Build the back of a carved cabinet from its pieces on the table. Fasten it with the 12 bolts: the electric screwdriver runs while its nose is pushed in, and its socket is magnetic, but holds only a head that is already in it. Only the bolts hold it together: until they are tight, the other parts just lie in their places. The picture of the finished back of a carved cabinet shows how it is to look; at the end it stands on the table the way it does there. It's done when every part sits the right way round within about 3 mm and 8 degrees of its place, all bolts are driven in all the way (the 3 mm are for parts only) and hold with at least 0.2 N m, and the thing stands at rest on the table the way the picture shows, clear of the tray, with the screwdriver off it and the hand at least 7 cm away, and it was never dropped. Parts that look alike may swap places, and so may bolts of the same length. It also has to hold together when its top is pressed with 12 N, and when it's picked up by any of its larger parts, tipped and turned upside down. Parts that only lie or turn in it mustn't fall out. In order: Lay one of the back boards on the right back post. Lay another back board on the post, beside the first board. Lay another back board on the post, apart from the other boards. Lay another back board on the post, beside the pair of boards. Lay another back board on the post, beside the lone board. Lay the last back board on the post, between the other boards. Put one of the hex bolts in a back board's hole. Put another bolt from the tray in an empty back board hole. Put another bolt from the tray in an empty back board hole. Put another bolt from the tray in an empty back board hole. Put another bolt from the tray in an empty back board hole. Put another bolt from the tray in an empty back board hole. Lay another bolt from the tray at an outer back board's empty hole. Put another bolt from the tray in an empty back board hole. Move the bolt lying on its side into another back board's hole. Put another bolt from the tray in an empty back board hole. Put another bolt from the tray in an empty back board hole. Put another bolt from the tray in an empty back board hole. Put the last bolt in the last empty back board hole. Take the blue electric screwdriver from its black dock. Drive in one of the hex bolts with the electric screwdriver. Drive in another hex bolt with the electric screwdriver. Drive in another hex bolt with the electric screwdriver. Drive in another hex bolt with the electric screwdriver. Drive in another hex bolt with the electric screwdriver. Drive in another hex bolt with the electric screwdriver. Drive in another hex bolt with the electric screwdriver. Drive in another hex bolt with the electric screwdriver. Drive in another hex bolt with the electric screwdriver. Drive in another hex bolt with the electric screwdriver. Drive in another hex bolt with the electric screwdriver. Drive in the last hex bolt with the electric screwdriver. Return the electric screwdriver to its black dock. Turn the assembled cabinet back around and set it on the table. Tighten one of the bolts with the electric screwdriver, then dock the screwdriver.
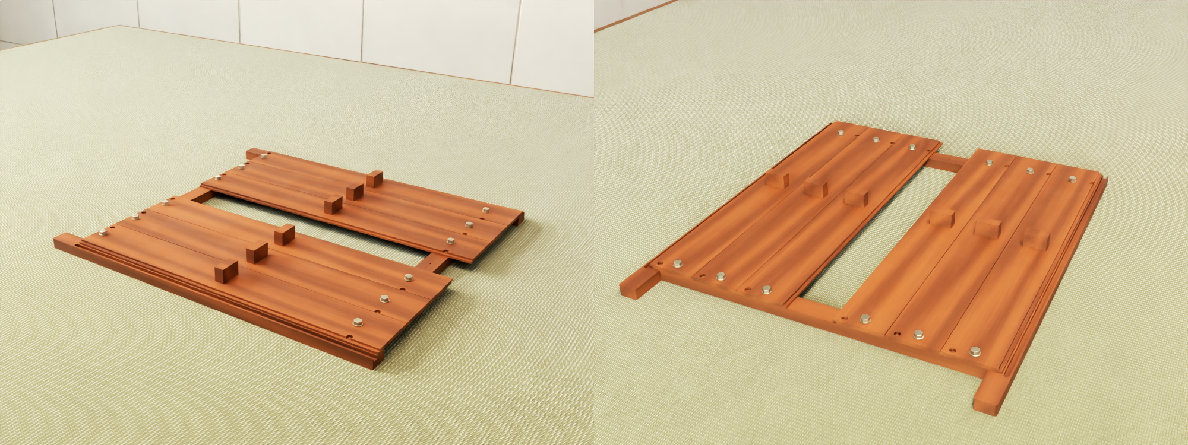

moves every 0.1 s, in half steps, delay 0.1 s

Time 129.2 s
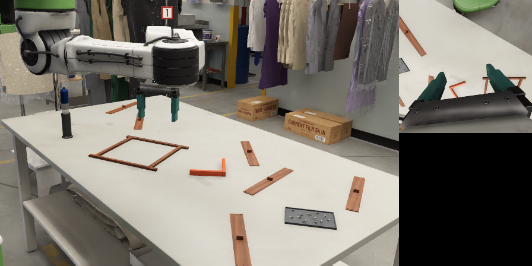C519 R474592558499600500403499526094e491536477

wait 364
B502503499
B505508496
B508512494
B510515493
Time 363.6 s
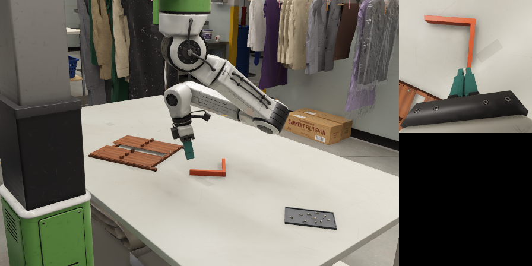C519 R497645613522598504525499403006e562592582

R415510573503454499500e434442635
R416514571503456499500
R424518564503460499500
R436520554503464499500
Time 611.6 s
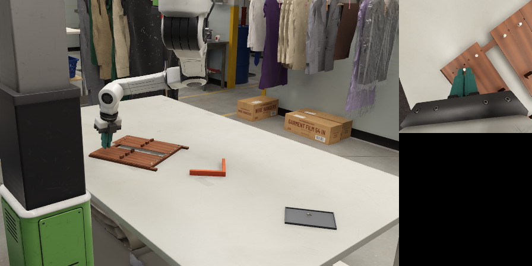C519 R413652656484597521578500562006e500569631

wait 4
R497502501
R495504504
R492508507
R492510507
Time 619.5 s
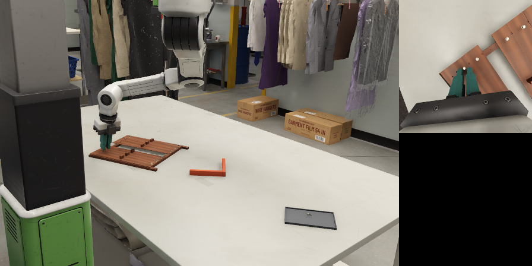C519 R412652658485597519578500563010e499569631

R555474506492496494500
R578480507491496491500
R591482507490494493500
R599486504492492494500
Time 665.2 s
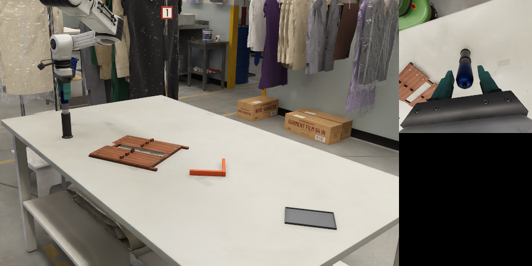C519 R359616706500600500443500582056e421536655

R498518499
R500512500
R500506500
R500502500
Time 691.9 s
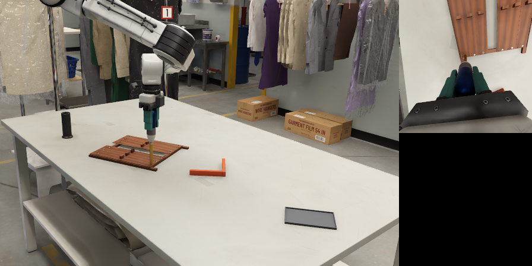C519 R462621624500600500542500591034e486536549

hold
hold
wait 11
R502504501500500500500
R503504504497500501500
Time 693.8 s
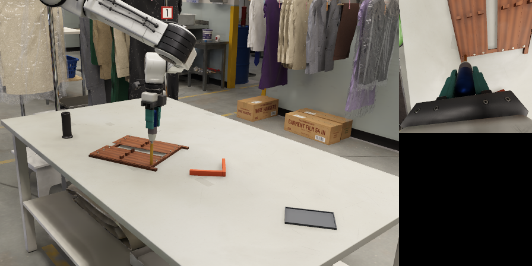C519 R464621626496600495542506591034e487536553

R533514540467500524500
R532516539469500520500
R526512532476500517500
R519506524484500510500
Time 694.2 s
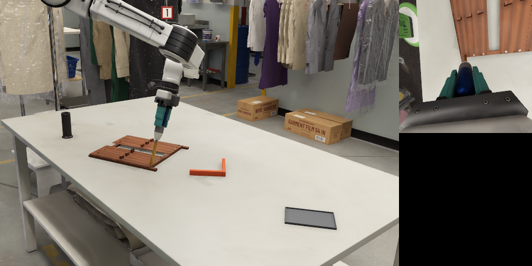C519 R471623635476592470538537585034e488538578

R510496512
R503486504502498496500
R497476494511500492500
R493470487519500485500
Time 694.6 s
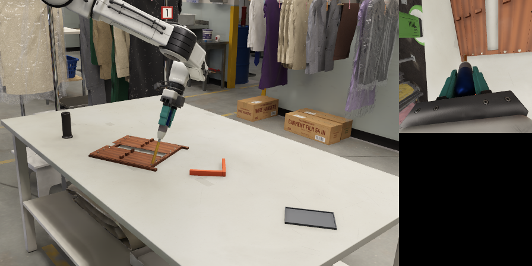C519 R473623637474591467537541583034e488538580

R489468486525500482500
R486472484529500479500e504486423
R486480484527500478500
R487486486524500481500
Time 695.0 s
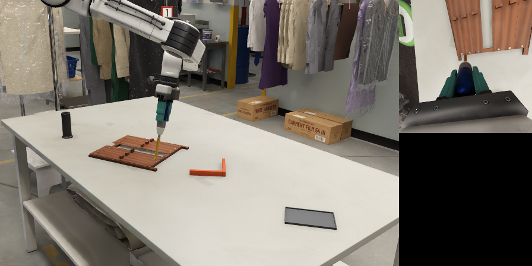C519 R470616634490599487541517590034e490533562

R489492490518500487500
R493496492514500491500
R496500495507500495500
R499502497
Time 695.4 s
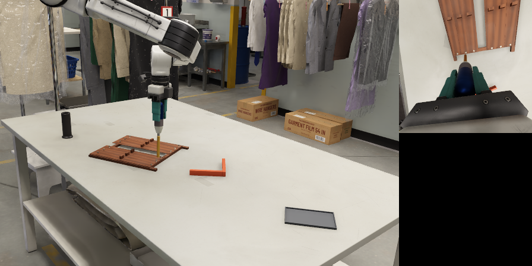C519 R469615632499600499542502591034e489533556

hold
R500500500
hold
R500498500501500498500
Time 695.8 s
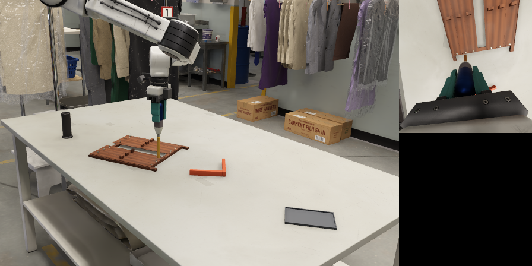C519 R469616632499600499542501591034e489533556

R500498500
hold
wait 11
R497498501
R495500502
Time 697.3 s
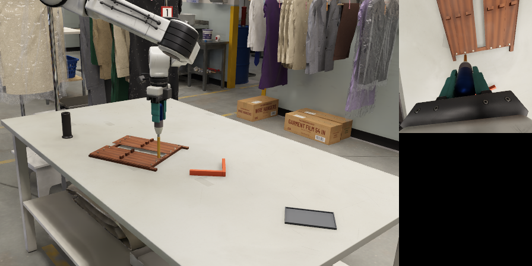C519 R468616632500600500542500591034e489533556

R491502504
R490502506
R491502504
R494504503
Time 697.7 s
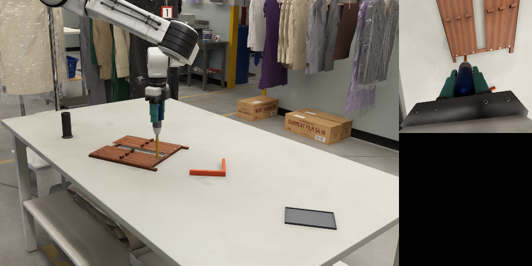C519 R467617633500600500542500591034e489534557

R496506503
R497508501
R498506499
R501504498
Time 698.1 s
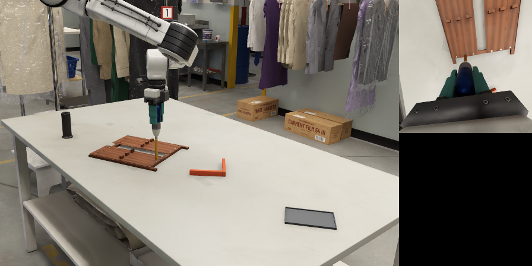C519 R466619633500600500542500591034e489535558

R500506500502500501500
R500508500
hold
R500506500
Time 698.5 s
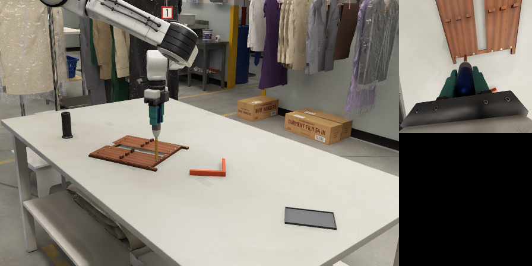C519 R466619633500600499542500591034e488535558

hold
hold
hold
hold
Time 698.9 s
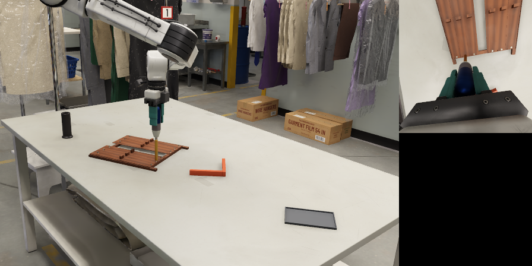C519 R466619633500600500542500591034e488535558

hold
R500504500
hold
R500506500
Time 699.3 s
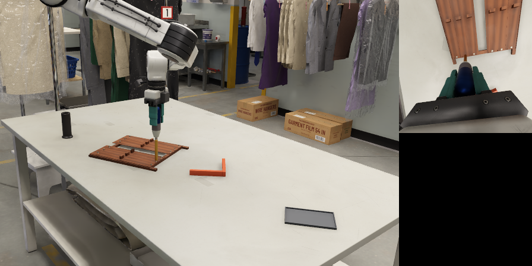C519 R466620633500600500542500591034e488535558

R500508500
R500508500
R500510500
hold
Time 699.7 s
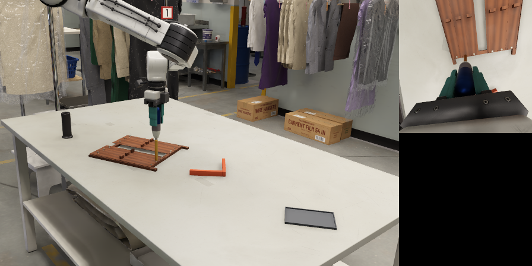C519 R466620633500600500542500591034e488535558

hold
R500508500
hold
R500508500
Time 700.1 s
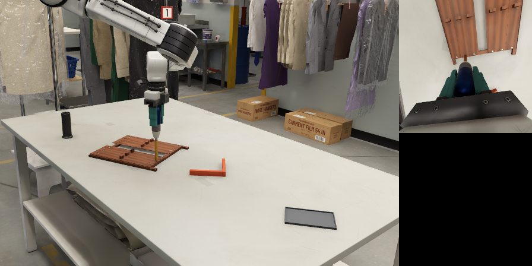C519 R466620633500600500542500591034e488536558

hold
R500510500
hold
hold
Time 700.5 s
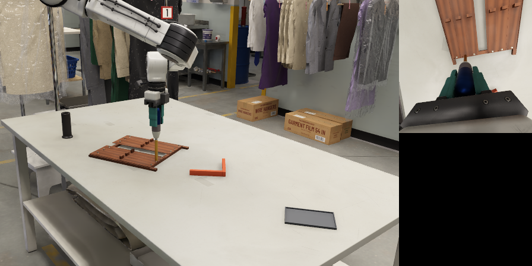C519 R466621633500600500542500591034e488536558

hold
R500510500
hold
hold
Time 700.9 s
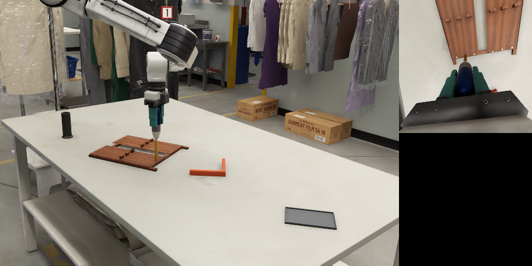C519 R466621633500600500542500591034e488536558

hold
hold
R502510501
hold
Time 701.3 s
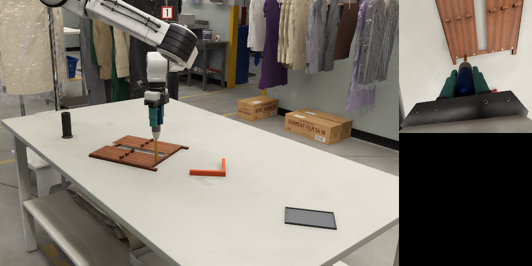C519 R466621633500600500542500591034e488536558

hold
hold
hold
R500510500
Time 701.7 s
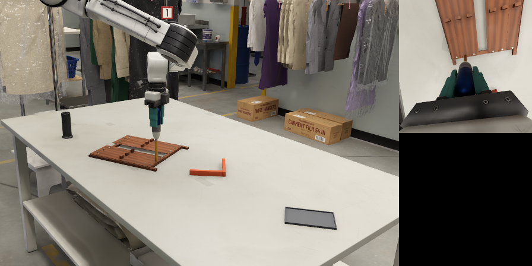C519 R466621633500600499542501591034e488536558

hold
hold
hold
hold
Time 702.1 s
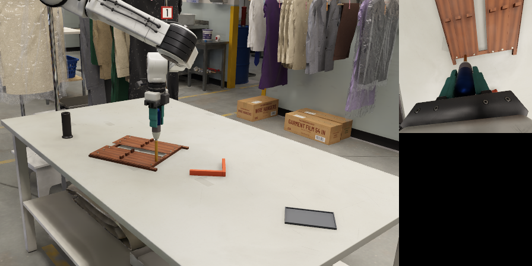C519 R466621633500600500542501591034e488536558

R499508502
hold
hold
hold
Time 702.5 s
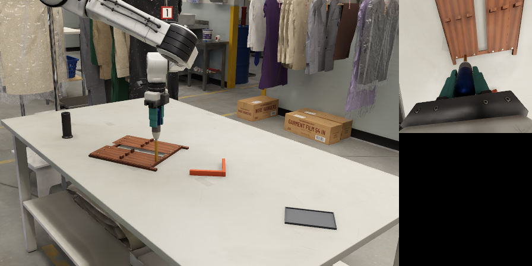C519 R466621633500600499542501591034e488536558

hold
hold
hold
hold
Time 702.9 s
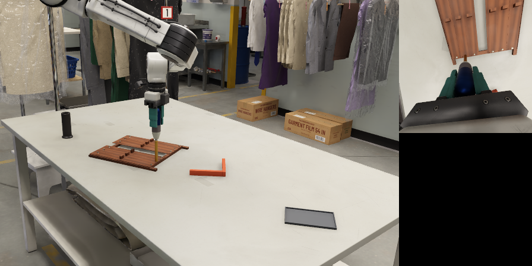C519 R466621633500600499542501591034e488536558

R502506501500500500500
R506504505496500503500
R511500510492500507500
R519502519484500514500
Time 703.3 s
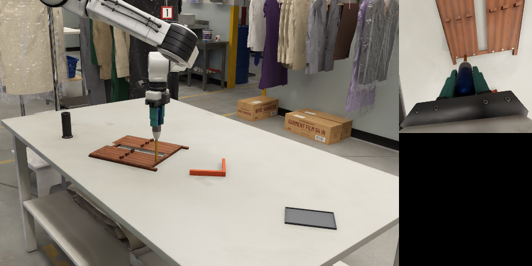C519 R467621634497600496542505591034e489536561

R527506530476500519500e501510568
R531510536470500523500
R530516538468500522500
R525514533472500519500
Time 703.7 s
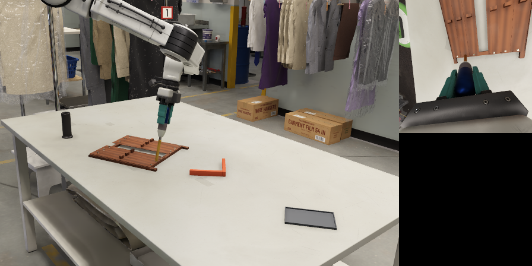C519 R473622641482596478539528588034e489537573

R518508525479500514500
R511500514489500508500
R506488505497500501500
R501480498507500495500
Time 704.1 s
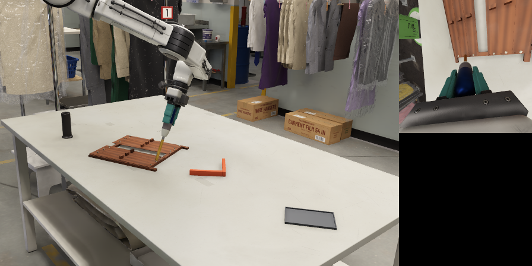C519 R476623645473590466536542583034e486538589

R497474492515500488500
R493470487523500482500
R489472486527500478500
R486478484530500477500
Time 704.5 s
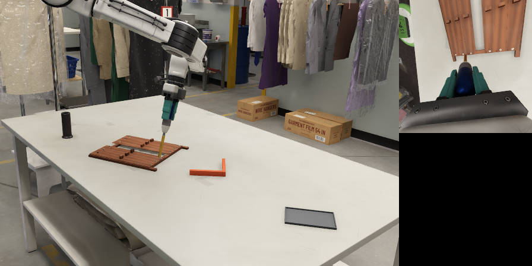C519 R475618644483596478540527588034e489535580

R486482484526500480500
R489488487522500484500e499500445
R493494492514500489500
R496498495508500493500
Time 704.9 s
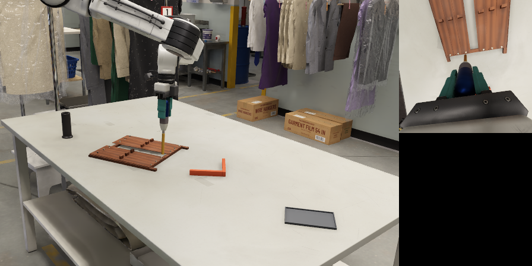C519 R473615641498600498542503591034e490533564

R497500496504500497500
R498502499503500499500
R498502499
hold
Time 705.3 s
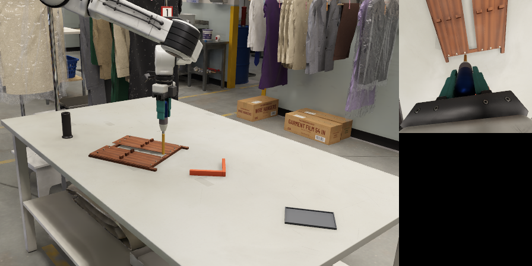C519 R472616640500600500542500591034e490533563

R500500500
hold
R500498500
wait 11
R497498501
R495500502
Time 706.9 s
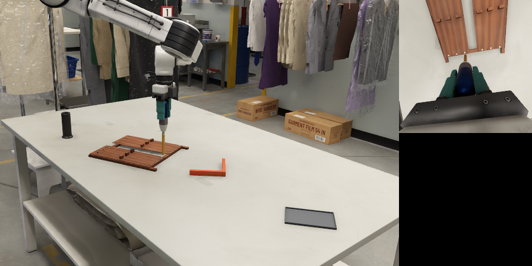C519 R472616640500600500542500591034e490533563

R492502503
R489502503
R489504503
R492506503
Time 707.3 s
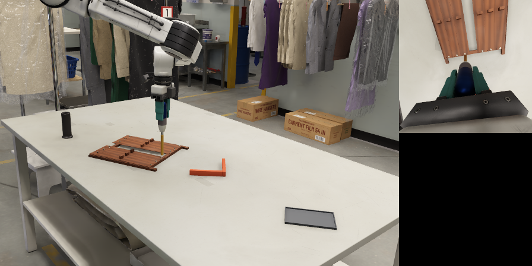C519 R471617641499600500542500591034e490534564

R497506501
R500506500
R500506500
R500504500
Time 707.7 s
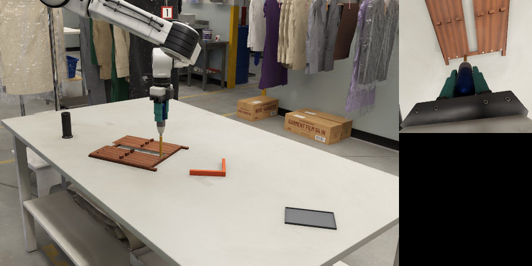C519 R470618641499600500542500591034e489535564

R500502500
R500502500
R500504500
hold
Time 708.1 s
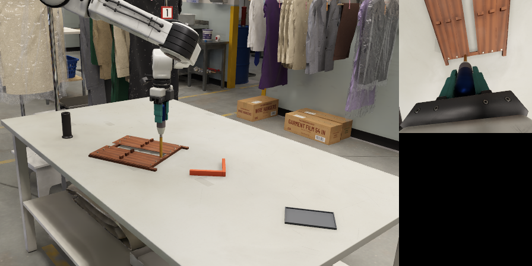C519 R470619641500600500542500591034e489535565

hold
hold
hold
hold
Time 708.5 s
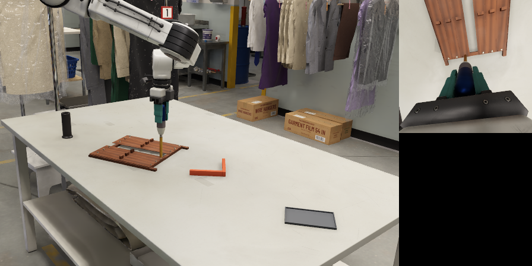C519 R470619641500600500542500591034e489535565

hold
hold
R498504499
R498506499
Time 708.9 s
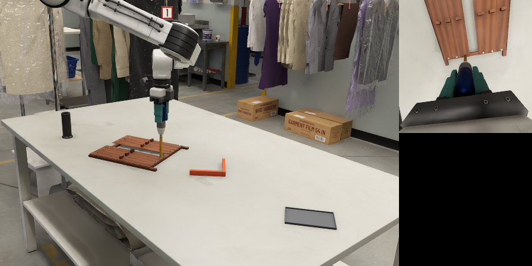C519 R470619641500600500542500591034e489535565

R500508500
R500510500
R500510500
R500510500
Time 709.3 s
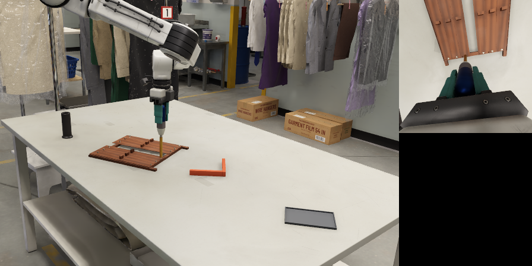C519 R470620641500600500542500591034e489536565

hold
R498510499501500498500
hold
hold
